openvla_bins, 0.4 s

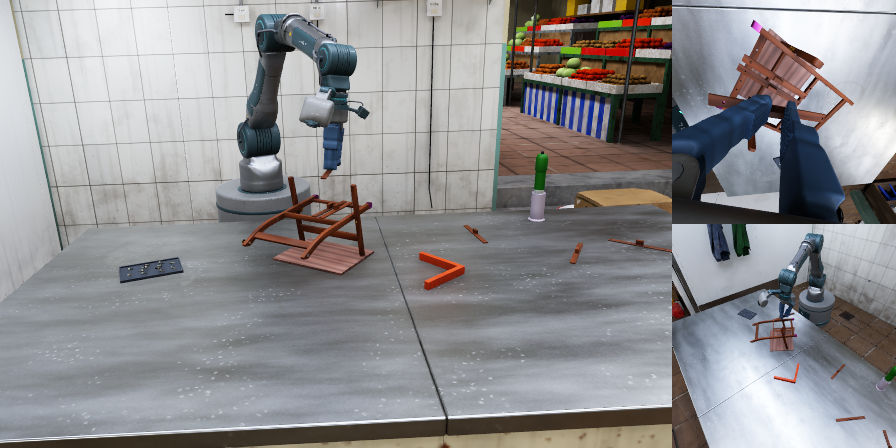R -13 -146 1334, -6 97 23, -24 21 -95, 17. Base. Camera 534, -3 -95 -32

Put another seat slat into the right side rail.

147 174 132 113 176 143 33 128 128 128
